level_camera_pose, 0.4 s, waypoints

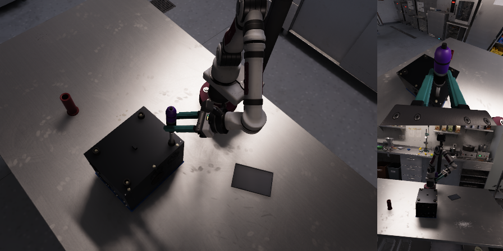R -22 758 425, -86 46 21, 23 -1 97, 30. Camera 1078, 4 88 48, 100 -4 0
R495689356414546521523499597030

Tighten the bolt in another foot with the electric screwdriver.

R494689357414546521523500597000
